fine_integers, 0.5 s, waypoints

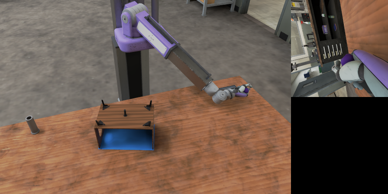R 581 576 111, -51 76 41, 37 63 -68, 0, tips 36 66 101, 19 31 74, 6 29 74, -8 26 70, -20 27 70. Base. Camera 1567 -364 1031, -74 20 -64, 29 96 -3
58059,57581,11108,-9073,-6976,-1134,0,3575,6581,10073,1903,3146,7350,558,2856,7397,-829,2565,6950,-2028,2711,6955,0,0,0

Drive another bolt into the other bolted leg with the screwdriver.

58308,57715,11508,-9111,-6999,-1123,0,3332,7014,9810,1936,3043,6055,547,2970,7280,-829,2862,5447,-1732,2711,5254,5,67,1
